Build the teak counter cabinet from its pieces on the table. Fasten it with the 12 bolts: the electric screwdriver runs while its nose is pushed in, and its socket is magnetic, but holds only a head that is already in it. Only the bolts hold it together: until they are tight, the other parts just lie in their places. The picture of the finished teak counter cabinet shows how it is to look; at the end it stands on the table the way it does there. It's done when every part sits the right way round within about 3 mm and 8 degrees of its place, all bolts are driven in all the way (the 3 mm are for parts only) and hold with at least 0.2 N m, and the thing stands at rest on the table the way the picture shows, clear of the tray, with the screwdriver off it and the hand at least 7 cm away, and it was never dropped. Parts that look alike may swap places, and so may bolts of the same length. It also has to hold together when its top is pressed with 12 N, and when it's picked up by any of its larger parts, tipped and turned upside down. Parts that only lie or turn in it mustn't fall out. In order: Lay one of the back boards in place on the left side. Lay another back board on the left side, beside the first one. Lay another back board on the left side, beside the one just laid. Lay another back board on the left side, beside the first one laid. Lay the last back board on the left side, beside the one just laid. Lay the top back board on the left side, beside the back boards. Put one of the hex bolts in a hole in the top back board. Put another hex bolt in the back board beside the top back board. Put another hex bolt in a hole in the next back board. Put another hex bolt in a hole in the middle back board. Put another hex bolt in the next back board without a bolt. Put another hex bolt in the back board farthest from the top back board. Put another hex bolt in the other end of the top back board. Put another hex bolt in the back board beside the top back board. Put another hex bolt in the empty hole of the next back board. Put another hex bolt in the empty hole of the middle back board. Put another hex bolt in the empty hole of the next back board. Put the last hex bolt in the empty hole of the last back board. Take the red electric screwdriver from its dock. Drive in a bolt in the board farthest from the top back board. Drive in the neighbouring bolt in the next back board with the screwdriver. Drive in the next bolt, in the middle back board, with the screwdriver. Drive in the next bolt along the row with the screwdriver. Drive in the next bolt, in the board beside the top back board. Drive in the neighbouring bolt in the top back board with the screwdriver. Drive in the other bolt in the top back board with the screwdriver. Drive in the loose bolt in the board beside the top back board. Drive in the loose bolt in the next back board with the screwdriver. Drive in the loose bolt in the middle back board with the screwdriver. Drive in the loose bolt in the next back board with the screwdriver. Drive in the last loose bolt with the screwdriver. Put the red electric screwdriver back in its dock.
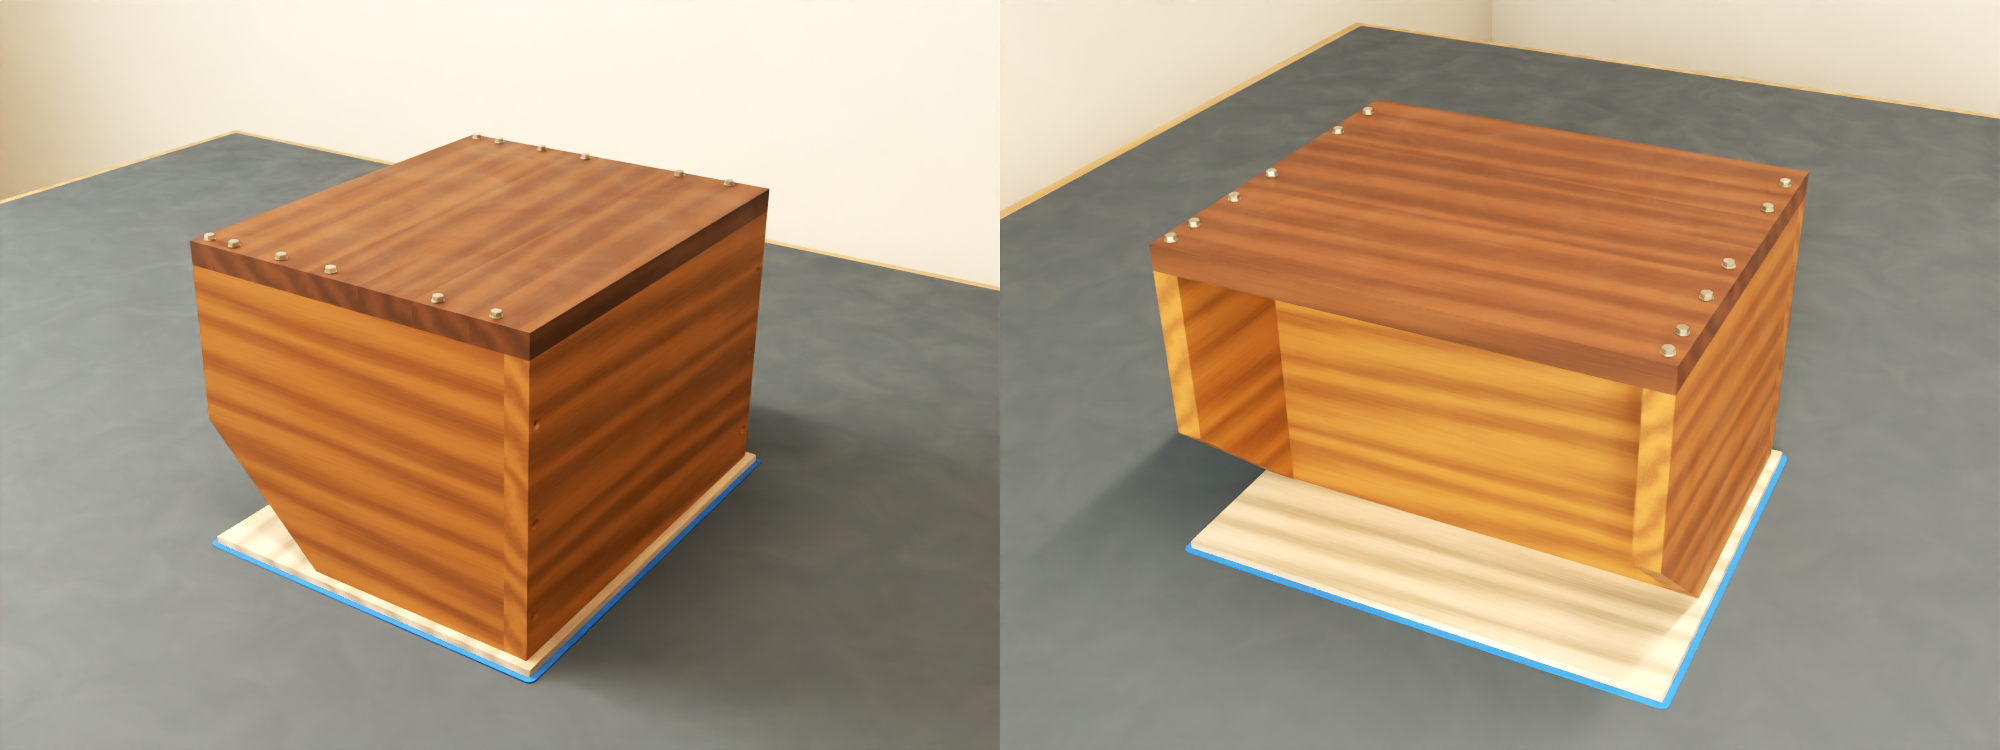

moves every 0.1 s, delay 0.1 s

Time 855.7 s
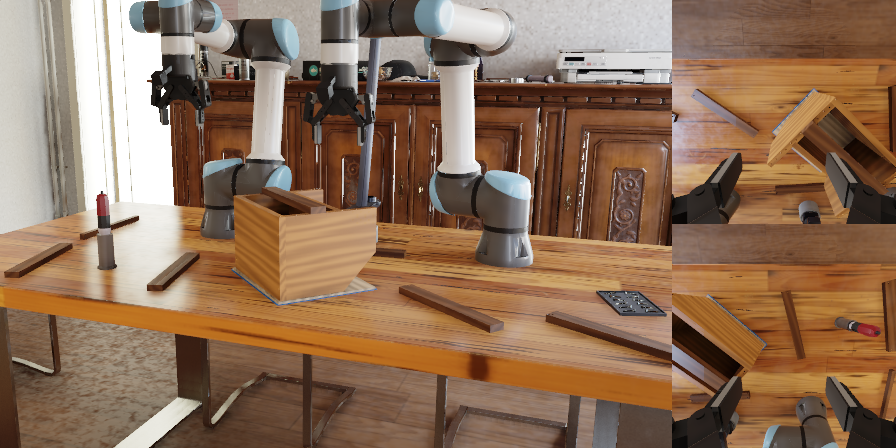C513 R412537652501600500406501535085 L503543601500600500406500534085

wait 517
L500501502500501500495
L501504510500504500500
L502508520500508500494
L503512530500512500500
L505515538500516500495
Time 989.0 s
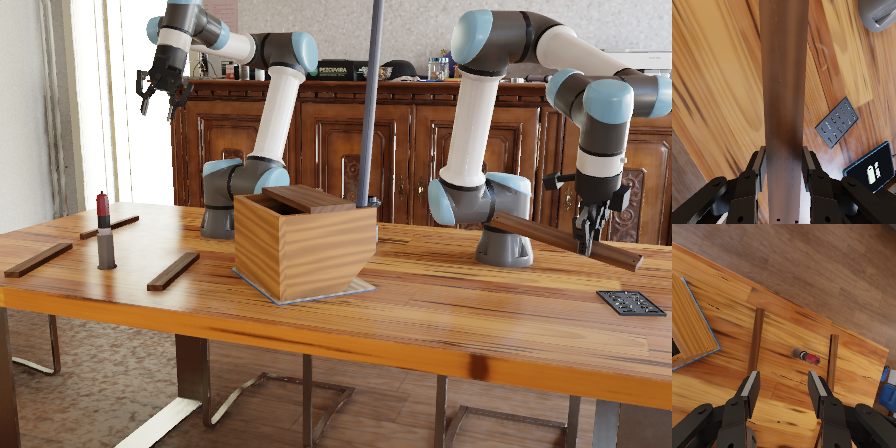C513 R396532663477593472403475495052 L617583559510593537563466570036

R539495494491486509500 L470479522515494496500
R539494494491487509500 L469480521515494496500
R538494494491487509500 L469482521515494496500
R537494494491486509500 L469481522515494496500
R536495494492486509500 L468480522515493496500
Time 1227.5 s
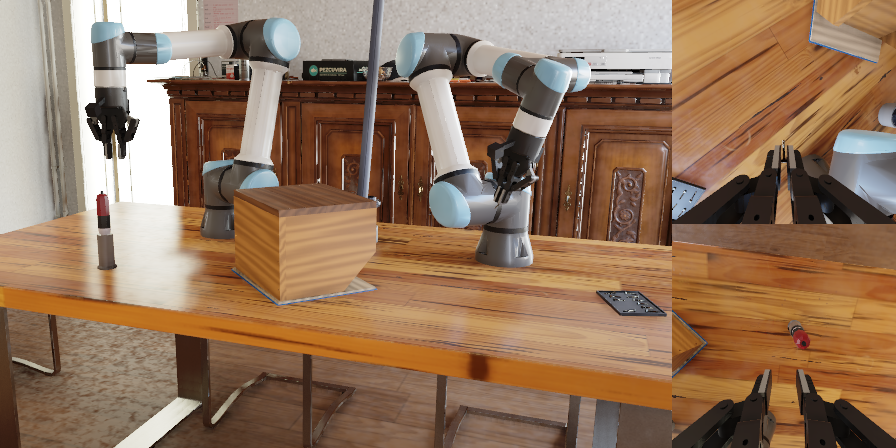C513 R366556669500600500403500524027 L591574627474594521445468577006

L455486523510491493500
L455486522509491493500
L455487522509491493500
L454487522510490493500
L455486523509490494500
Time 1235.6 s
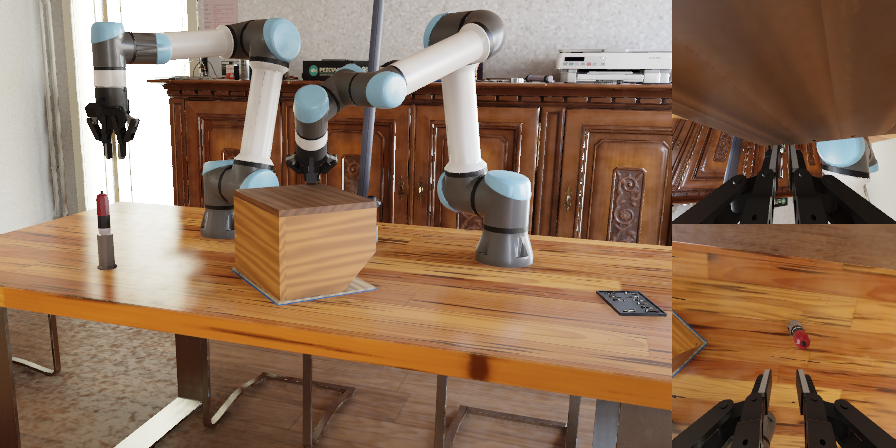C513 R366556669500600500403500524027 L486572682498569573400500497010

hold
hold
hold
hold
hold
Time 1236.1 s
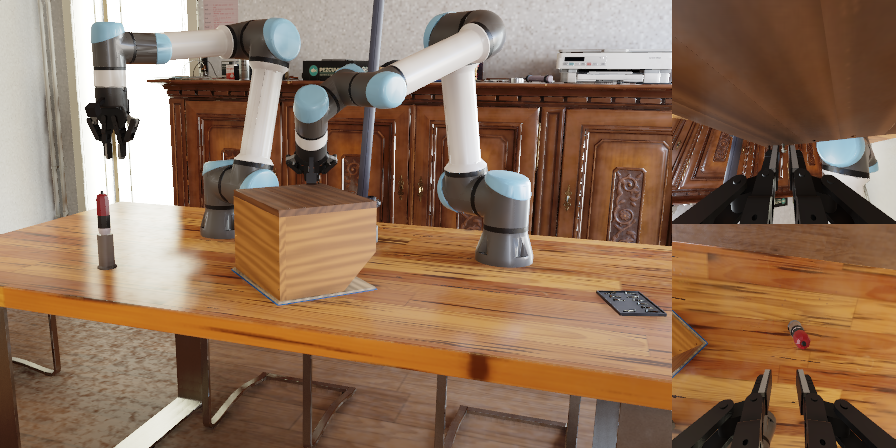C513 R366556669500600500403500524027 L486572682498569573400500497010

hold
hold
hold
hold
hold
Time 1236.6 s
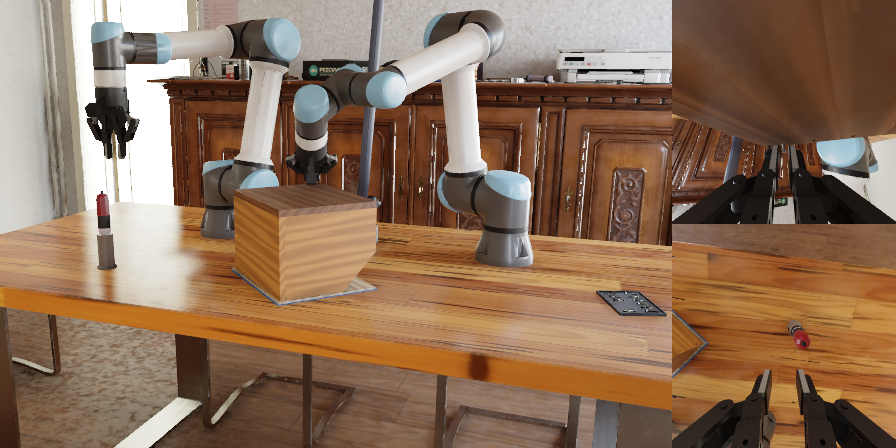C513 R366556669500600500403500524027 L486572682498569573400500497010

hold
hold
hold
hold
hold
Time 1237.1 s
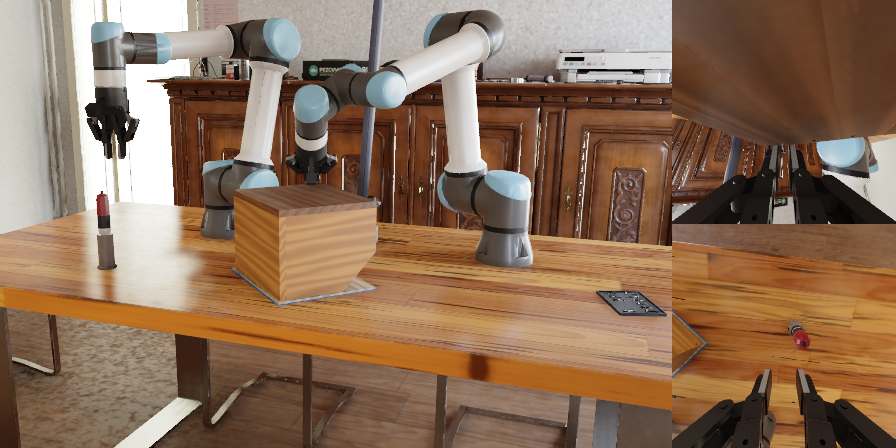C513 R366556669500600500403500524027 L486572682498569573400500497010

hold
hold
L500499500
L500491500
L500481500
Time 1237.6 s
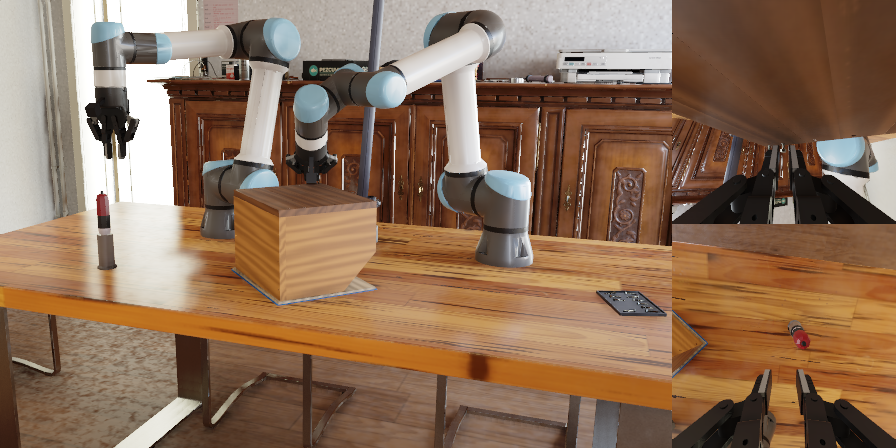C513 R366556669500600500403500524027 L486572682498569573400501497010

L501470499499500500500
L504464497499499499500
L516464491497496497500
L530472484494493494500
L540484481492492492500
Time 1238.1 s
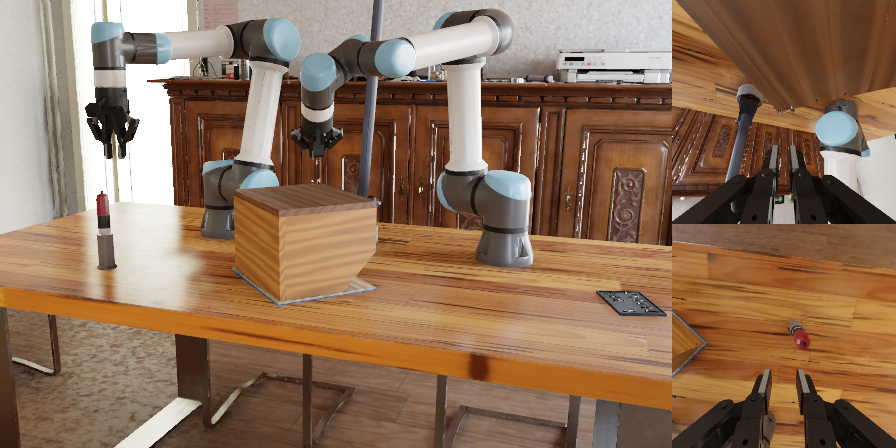C513 R366556669500600500403500524027 L491555679497572569400503492010

L546495479491491491500
L547503478491490491500
L547508477491490490500
L547512476491491489500
L546513476490491490500
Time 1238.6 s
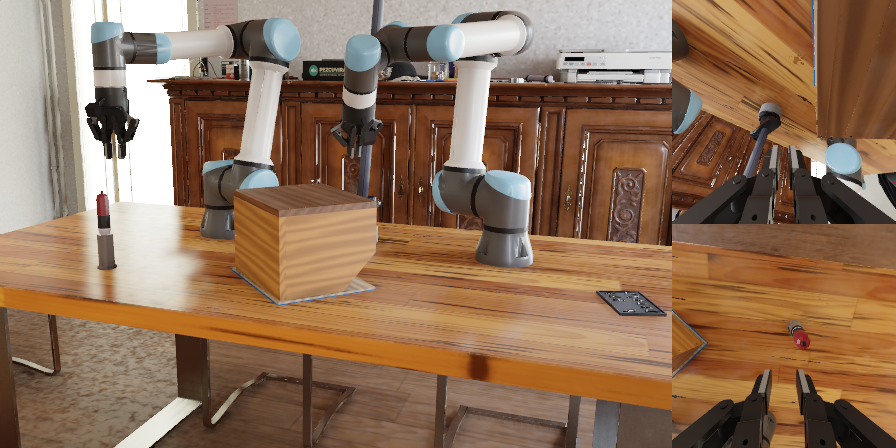C513 R366556669500600500403500524027 L516555667498582557405516472010

L546513476490491490500
L547514475490491490500
L547515476490491489500
L545515478490491489500
L545516477490491490500
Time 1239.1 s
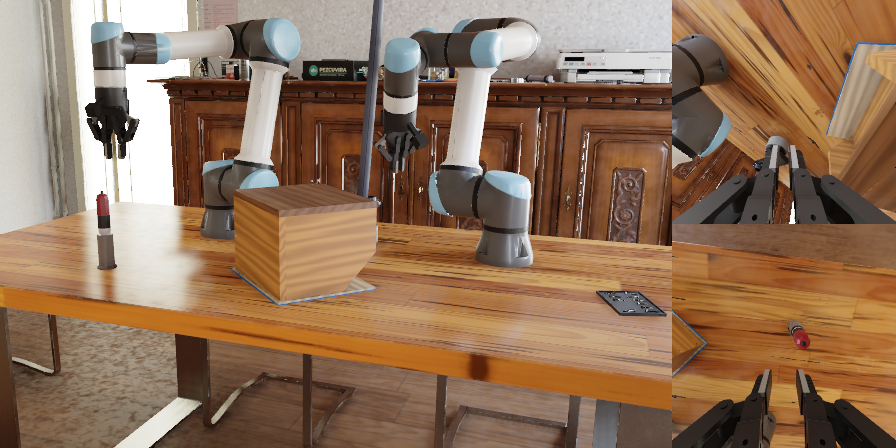C513 R366556669500600500403500524027 L541562655504591542416526453010

L546516477490491490500
L547515477490491490500
L547515478490491490500
L548516477490490489500
L547516477490490489500
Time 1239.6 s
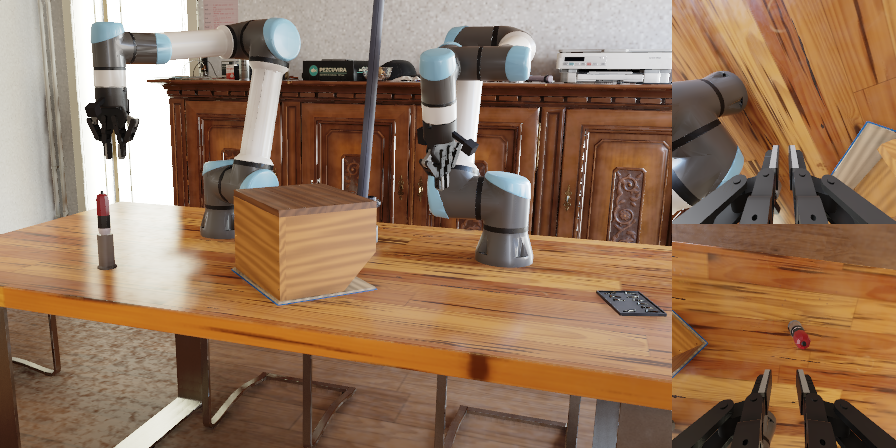C513 R366556669500600500403500524027 L566570642513595528431529434010

L546515477491491489500
L547515477490491489500
L547514478490490489500
L548514478490490489500
L549514477490491489500
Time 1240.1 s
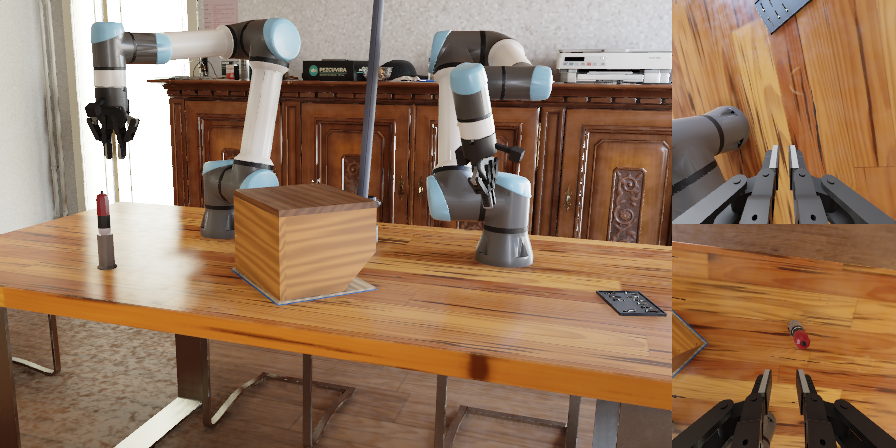C513 R366556669500600500403500524027 L591578630526595516451528418010

L547514478490491490500
L546514479490490490500
L546515480490490489500
L547516480490490489500
L547516480490490489500
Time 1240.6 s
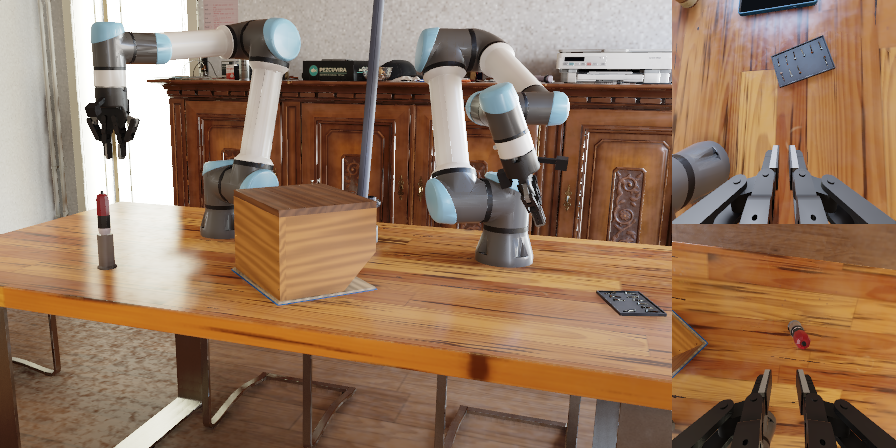C513 R366556669500600500403500524027 L616586618540591507472520406010

L548517480490490489500
L548518481490491489500
L547521483491491489500
L544524485491490490500
L539532487492491491500
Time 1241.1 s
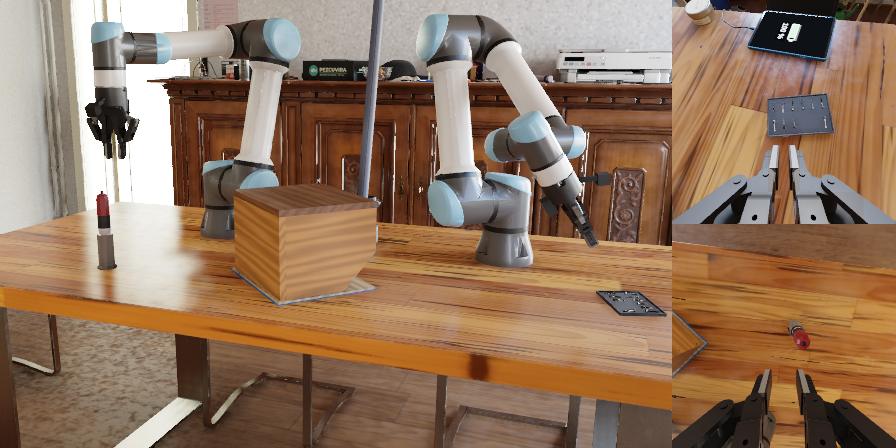C513 R366556669500600500403500524027 L642596608555583502493507401010

L531538490494493492500
L519541494496495495500
L508538497
L501529499499500499500
L500523500
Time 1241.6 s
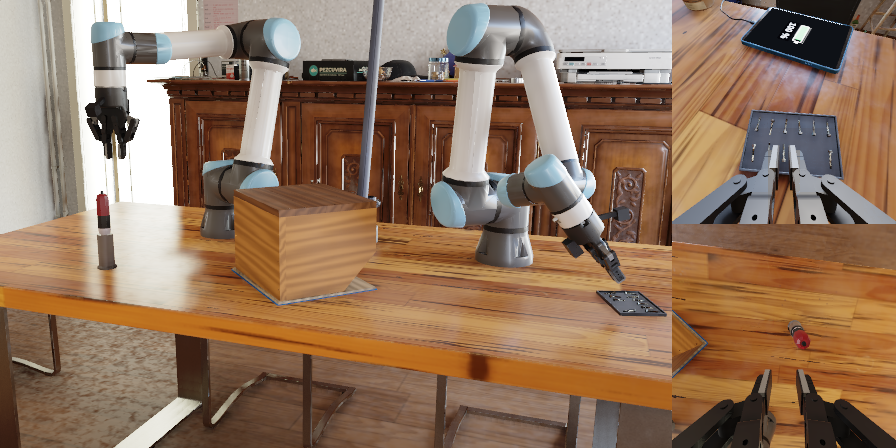C513 R366556669500600500403500524027 L653615604561579503504500400010

L500512500
hold
L499501500
hold
hold
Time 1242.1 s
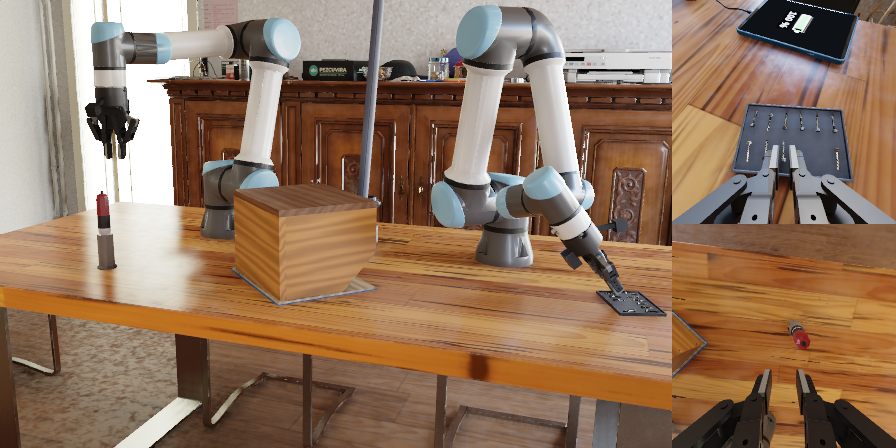C513 R366556669500600500403500524027 L653619604561579502503500400010

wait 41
L500501500
L501504500
L501507500
L500507501
L500505501
L500504500
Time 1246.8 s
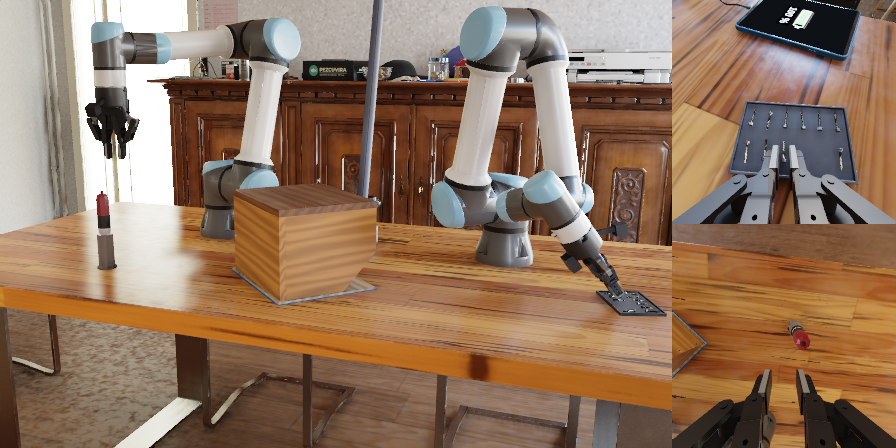C513 R366556669500600500403500524027 L653622604561579502503500400010

L500504500
L500503500
L500502500
hold
L500501500
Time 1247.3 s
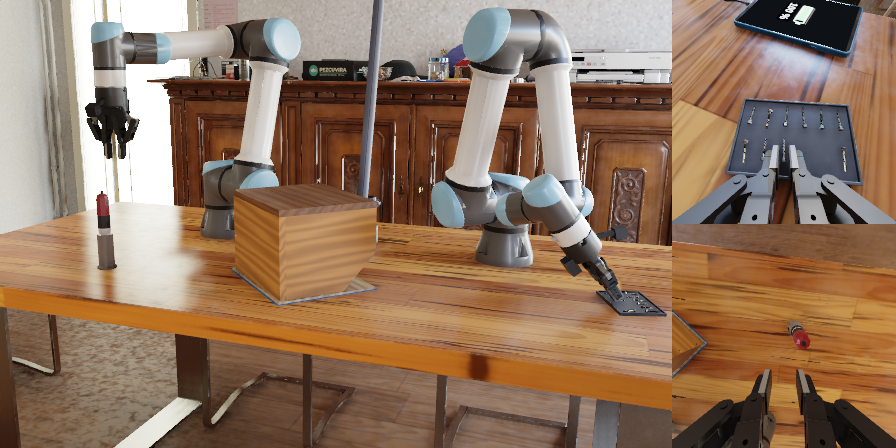C513 R366556669500600500403500524027 L654623604561579502503500400010

hold
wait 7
L500500500500500500495
L500500500500500500495
L500500500500500500494
hold
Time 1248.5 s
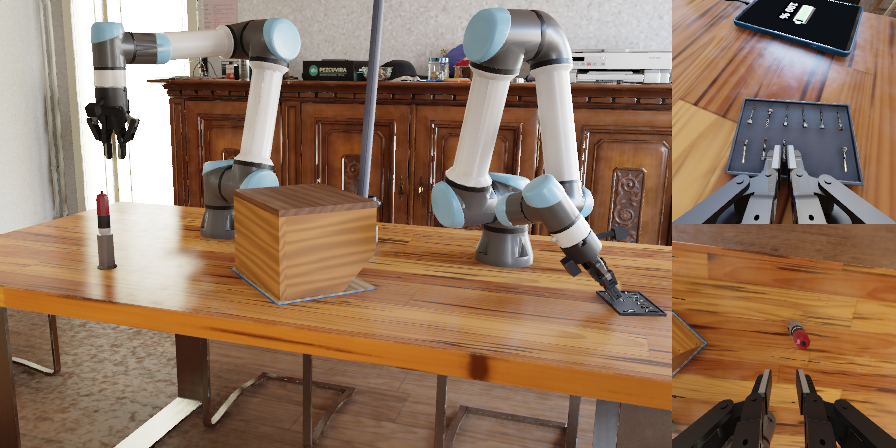C513 R366556669500600500403500524027 L653624604561579502503500400006

hold
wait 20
L500499500
L501491500
L501481500
L498469500
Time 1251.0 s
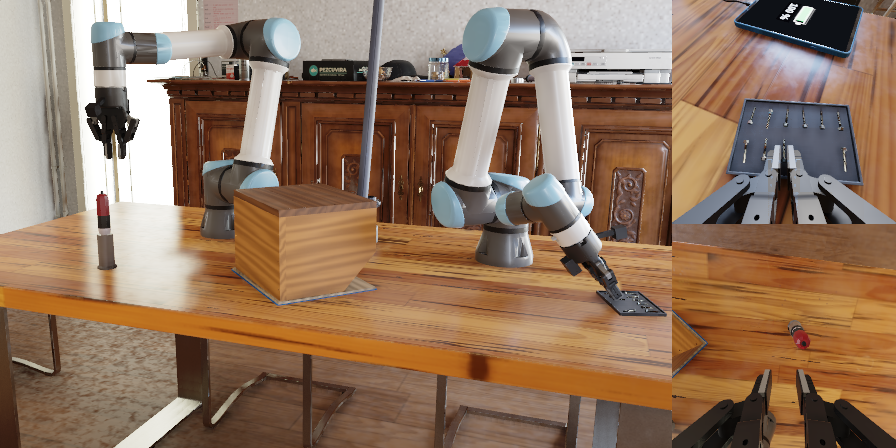C513 R366556669500600500403500524027 L654621604562579502503500400006

L494461501499501501500
L482459505499502504500
L469463510500502507500
L459469513500501509500
L455477515500501511500
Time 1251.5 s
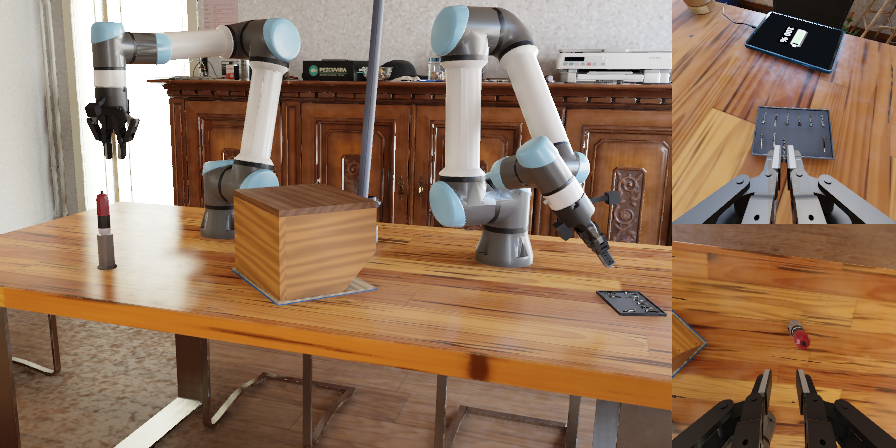C513 R366556669500600500403500524027 L646603606558581499500498400006

L452481517501502512500
L452483518501502512500
L452484518501501512500
L451485518502501513500
L451486518502501513500
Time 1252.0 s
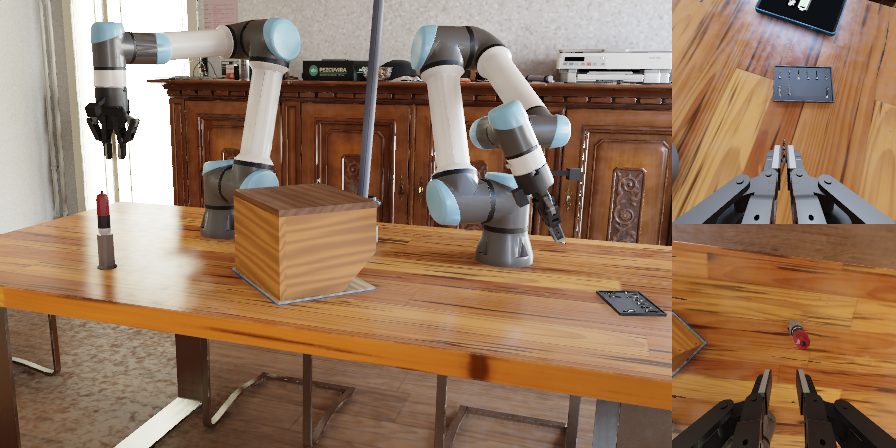C513 R366556669500600500403500524027 L621592616542591497498498400006

L451486519502502513500
L450485519501502513500
L451485519502501513500
L451486519502501513500
L451486518502502513500
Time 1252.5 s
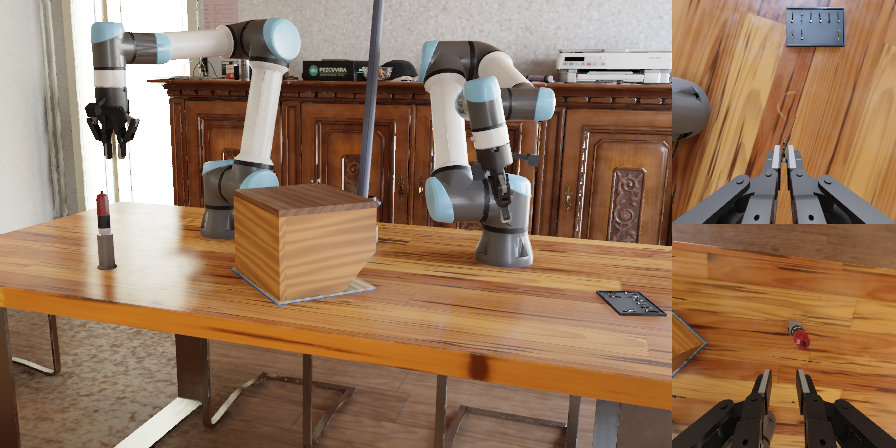C513 R366556669500600500403500524027 L594584626521598497494499400006

L450486520502502513500
L451486521502502513500
L453485521502501513500
L451483522502501514500
L451483522502502514500
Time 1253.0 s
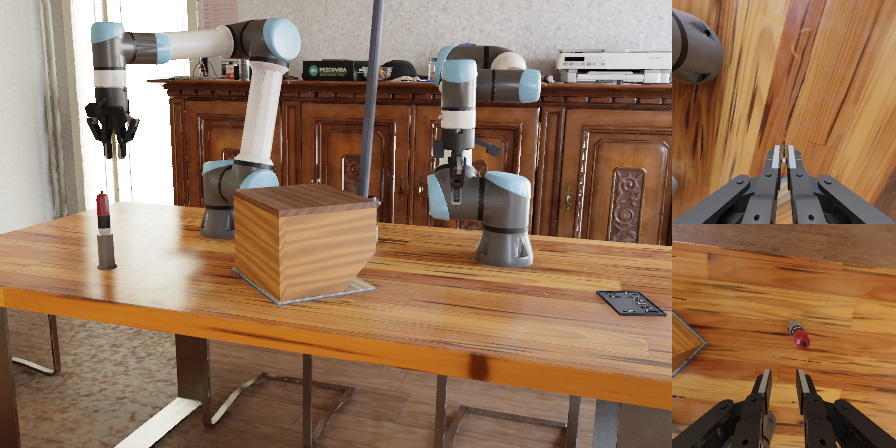C513 R366556669500600500403500524027 L568576638500600499492499400006

L452484522502502513500
L453484521502502513500
L452484521502502513500
L452484520502502513500
L450483521502502514500
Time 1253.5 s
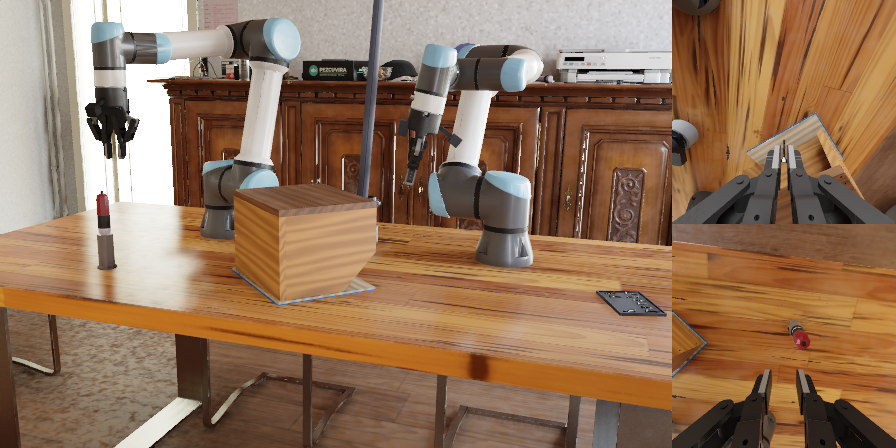C513 R366556669500600500403500524027 L543567650478597502488499401006

L450483522502502514500
L451483522502502514500
L452484522502502514500
L452484523503503514500
L451485524503503515500
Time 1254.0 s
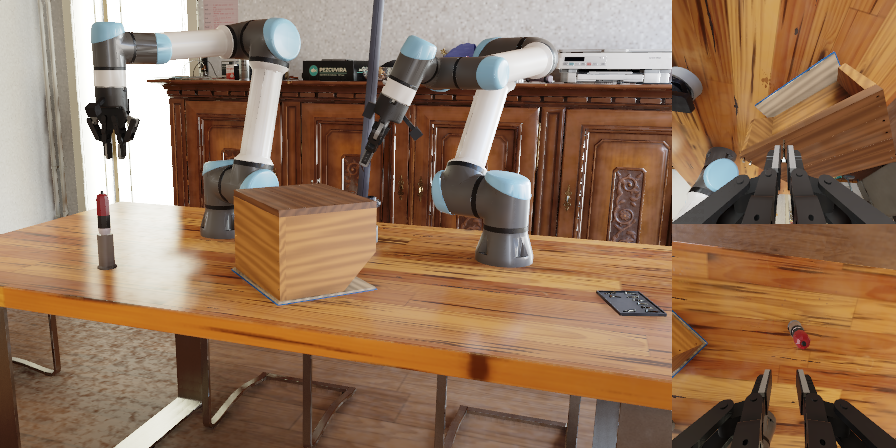C513 R366556669500600500403500524027 L517558662456590506485500401006

L452487523502502515500
L450490524502502515500
L450495524503503515500
L455508522503503513500
L464521518503502511500
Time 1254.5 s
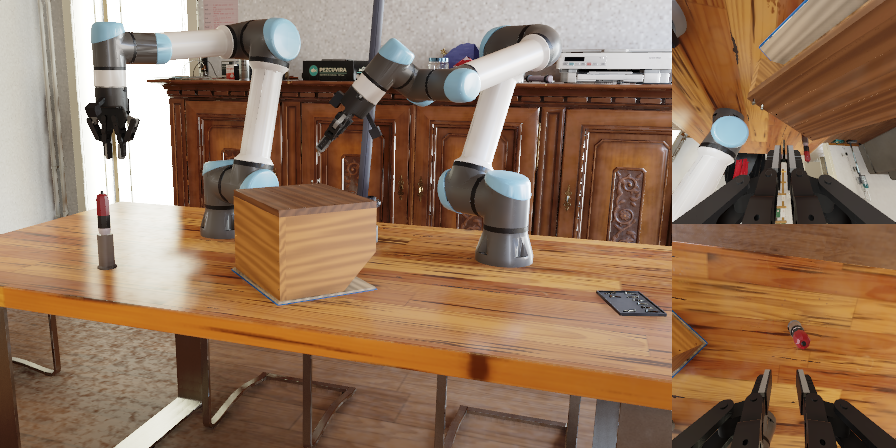C513 R366556669500600500403500524027 L490551676436576513480499402006

L478530511502502508500
L491535504
L498530500
L499523499501500500500
L500513499
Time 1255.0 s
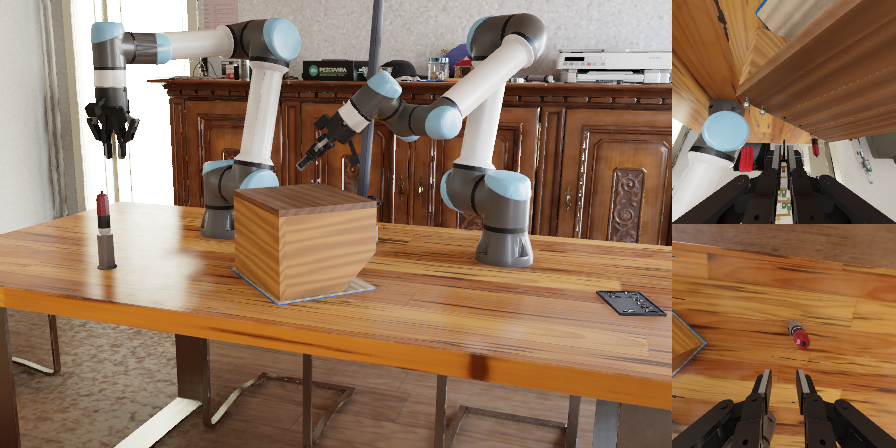C513 R366556669500600500403500524027 L481566681429568516477500403006

hold
hold
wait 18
L500501500
L501503500
L503505500
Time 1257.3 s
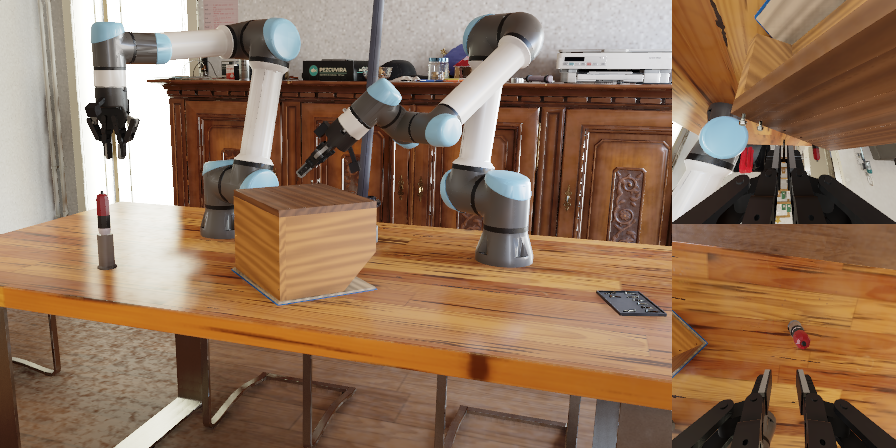C513 R366556669500600500403500524027 L481569681429569517477500403006

L502505500
L500503499
L500502499
L500502500
hold
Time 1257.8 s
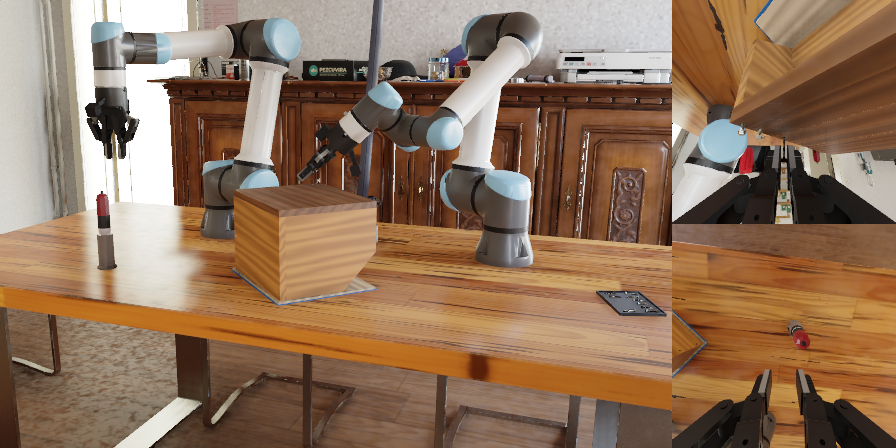C513 R366556669500600500403500524027 L481570681429569517477500403006

L500502500
L500502500
L500502500
L500503500
L499504500
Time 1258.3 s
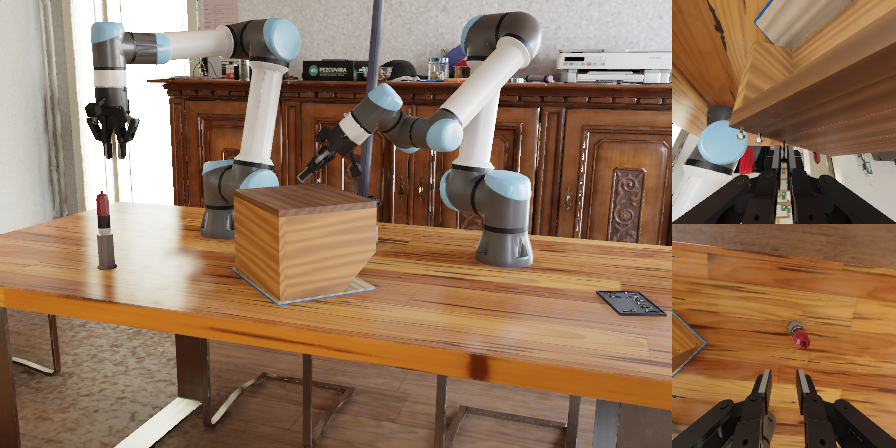C513 R366556669500600500403500524027 L481571681429569517477500403006

hold
hold
hold
hold
hold
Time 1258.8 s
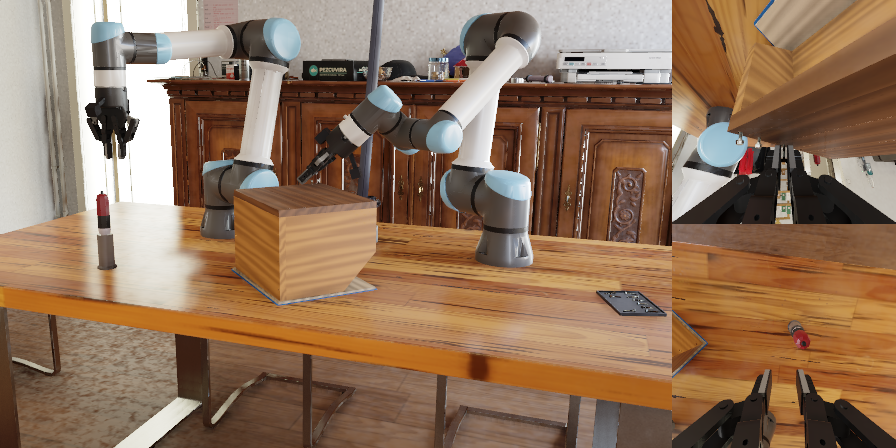C513 R366556669500600500403500524027 L481573681430569517477500403006

hold
L500500500500500501514
L500500500500500501504
hold
hold
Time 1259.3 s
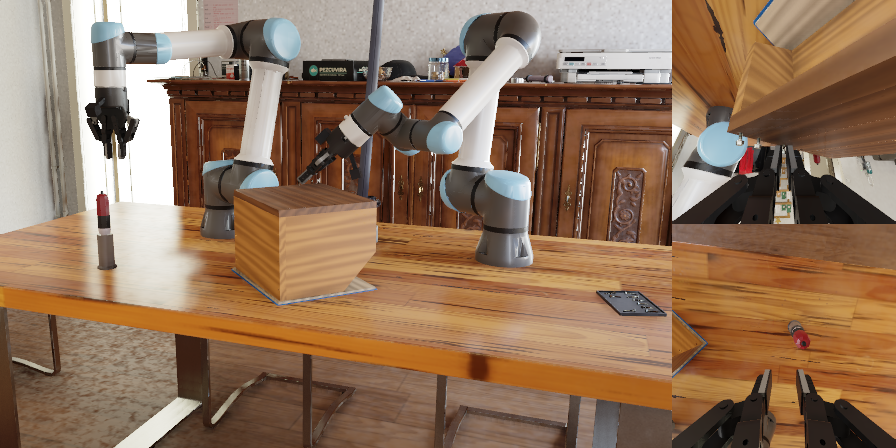C513 R366556669500600500403500524027 L481573681429568517477500403010

hold
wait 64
L500499500
L500492500
L500483499
L501472498
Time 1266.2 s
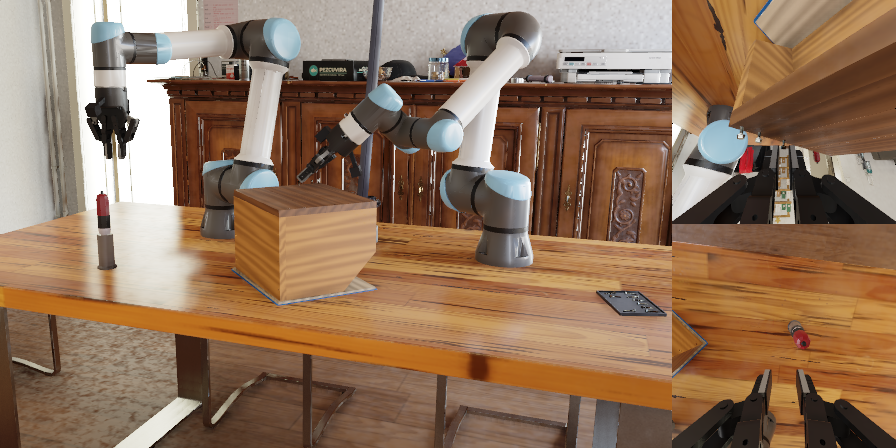C513 R366556669500600500403500524027 L481570681429568517477500403010

L502465496499499499500
L514467491499499496500
L529474486498498493500
L539486482497498490500
L544499480497498487500
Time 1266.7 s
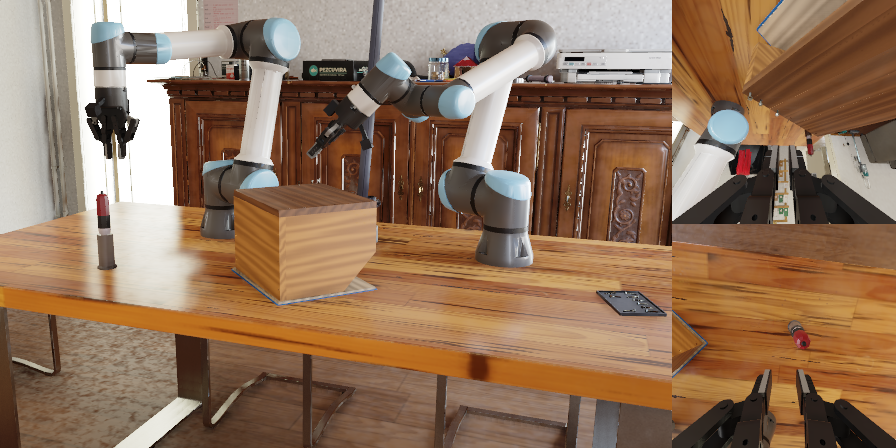C513 R366556669500600500403500524027 L492554675435575513479499402010

L547507478497498486500
L548511478497498486500
L548513478497498486500
L547514478498498485500
L547515477498498485500
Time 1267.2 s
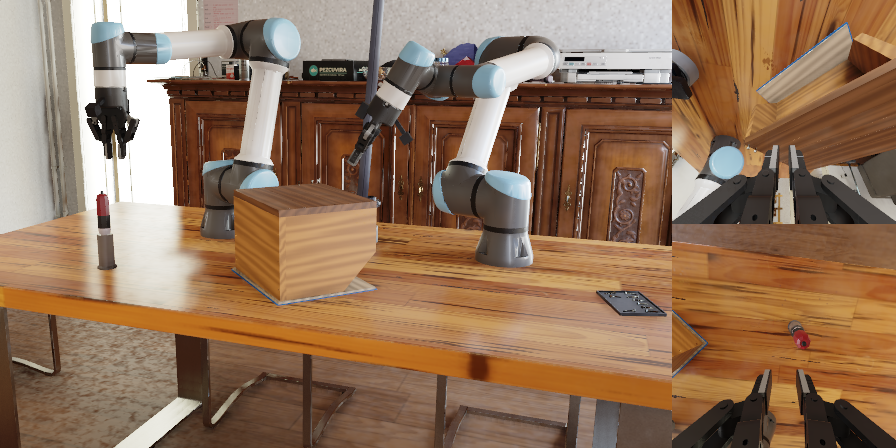C513 R366556669500600500403500524027 L515559664451587508483499402010

L548515476497498486500
L549515477497498486500
L548516478498498486500
L549517479498498486500
L548517480498498486500
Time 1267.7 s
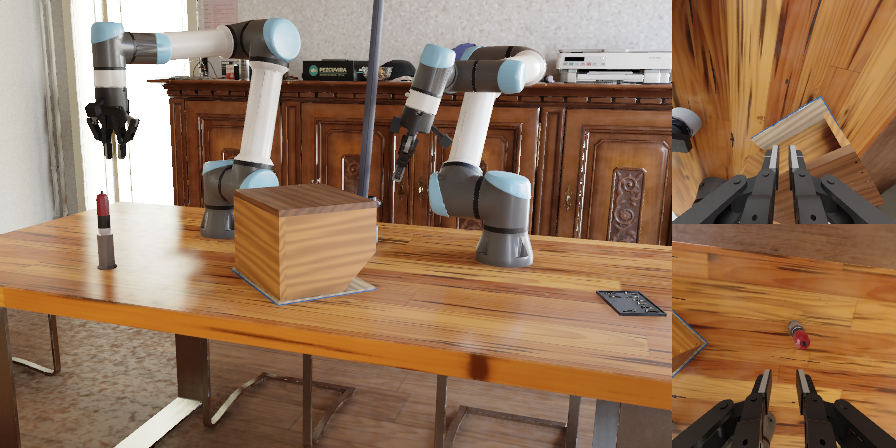C513 R366556669500600500403500524027 L541567652473596502486499401010

L548516480498499486500
L548515479498499487500
L548515479499498487500
L548515480499498486500
L548514480498499486500
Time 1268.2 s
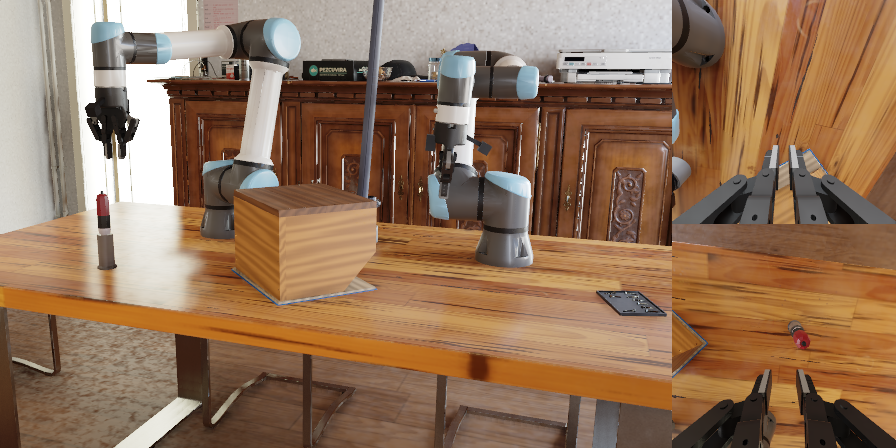C513 R366556669500600500403500524027 L567575641495600500488499401010

L549514479498499487500
L550513480498498487500
L551513481498498487500
L551514481498498487500
L551515481499499487500
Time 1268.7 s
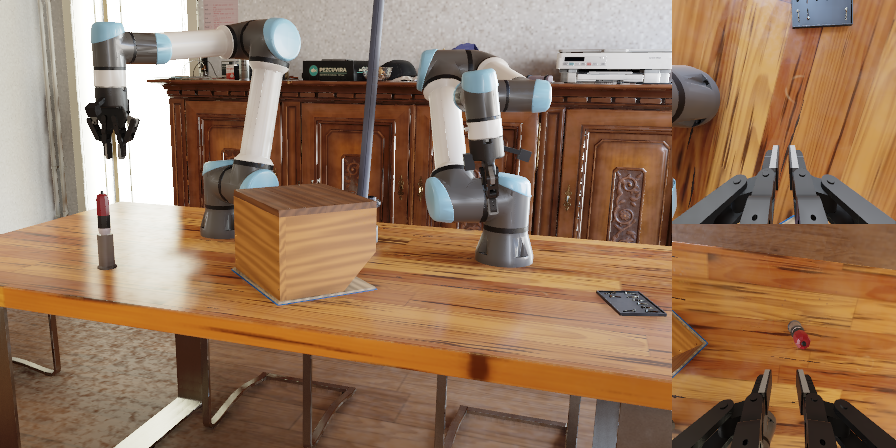C513 R366556669500600500403500524027 L594582631517599497491499400010

L550514481499499487500
L548513482498498487500
L548513484498498487500
L548513485498499487500
L550515485498499487500
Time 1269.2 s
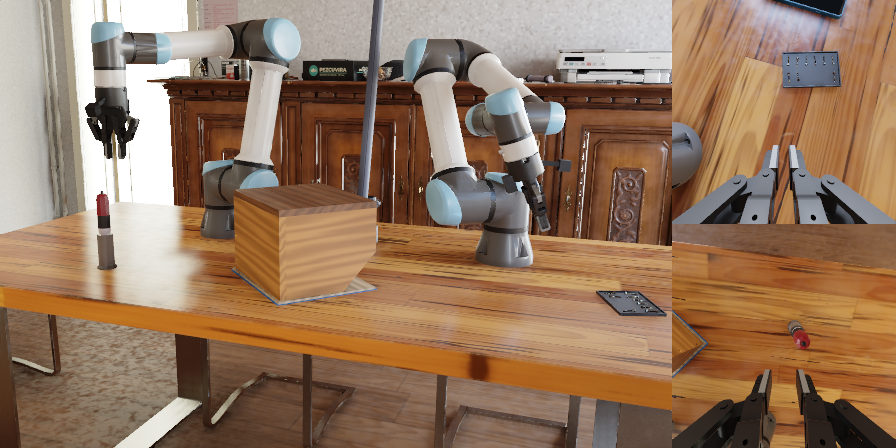C513 R366556669500600500403500524027 L620589621538593497494499400010

L551517485498499487500
L549519485499499487500
L546521485499498487500
L541527486499498489500
L536534487500499491500
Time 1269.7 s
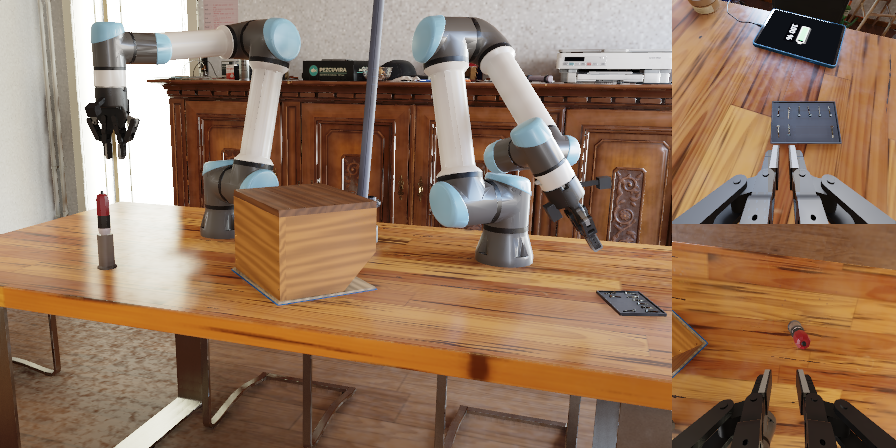C513 R366556669500600500403500524027 L646599613556583497497499400010

L523537491500499493500
L509539496
L501532499
L499524501500500499500
L499515501500500500500
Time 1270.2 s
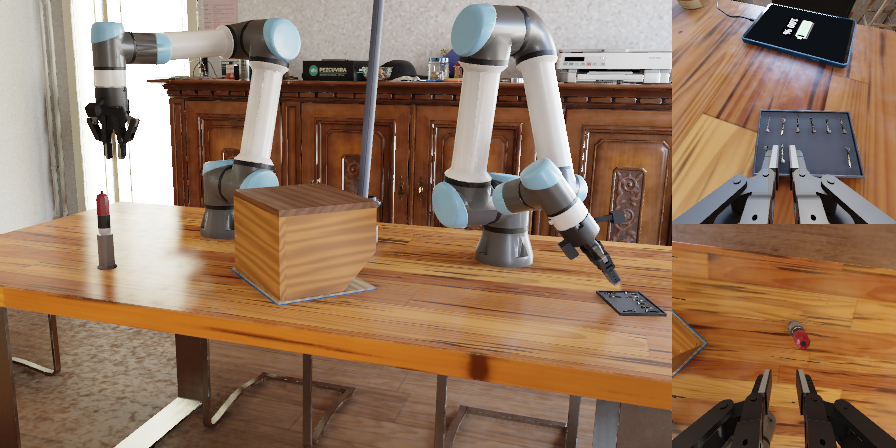C513 R366556669500600500403500524027 L654617610562579499498500400010

hold
hold
hold
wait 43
L500502500500499500500
L500505501500498500500
